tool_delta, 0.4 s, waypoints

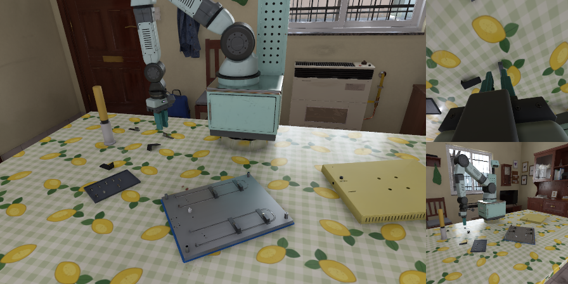R -227 466 1052, 0 100 -1, 60 1 80, 20. Camera 1282, -2 46 89, 100 4 0

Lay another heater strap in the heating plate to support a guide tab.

R503508514500500499500
